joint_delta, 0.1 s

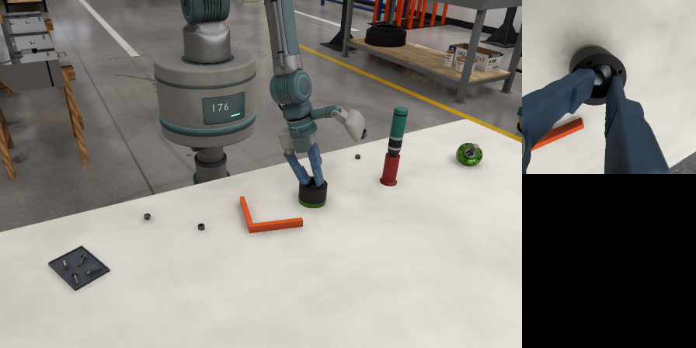R joints -1 52 108 66 13 -16, 599 67 66, 24 22 -95, 70 64 32, 19. Torso joints 255. Base. Camera 1380 -500 635, -77 40 -50, 46 89 1

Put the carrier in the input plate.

R500498502502501499513 B500500500
